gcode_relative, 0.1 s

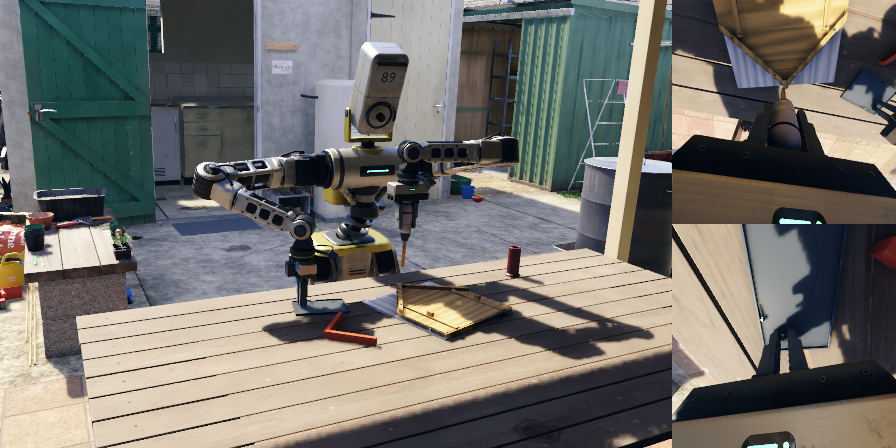R 268 -303 19, 0 0 -100, 100 -7 0, 12. L 279 11 215, 0 0 -100, 0 -100 0, 32. Base. Camera 1786 -891 666, -88 40 -25, 41 91 3

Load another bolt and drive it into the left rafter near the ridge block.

T1 G91 G1 X1.9 Y-0.7 Z-0.9
T2 G91 G1 X0.0 Y0.0 Z0.0 A0.0 B0.0 C0.0 S22.2
